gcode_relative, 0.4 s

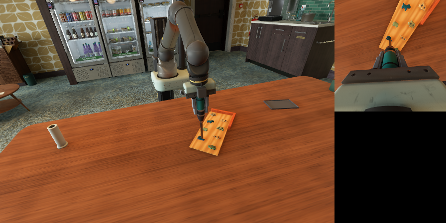R 687 -8 166, 3 7 -100, 15 99 8, 33. Base. Camera 1218 -241 522, -84 15 -53, 22 97 -8

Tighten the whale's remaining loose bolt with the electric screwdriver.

G91 G1 X0.0 Y0.4 Z-0.3 A-0.6 B-2.4 C30.4 S22.8
